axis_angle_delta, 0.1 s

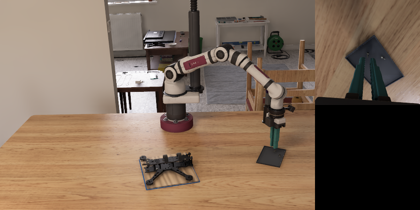R 286 433 40, 0 0 -100, 91 42 0, 11. Camera 1703 94 830, -92 -10 -38, -9 99 -6

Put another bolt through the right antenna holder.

position: -0.1 0.3 -0.3
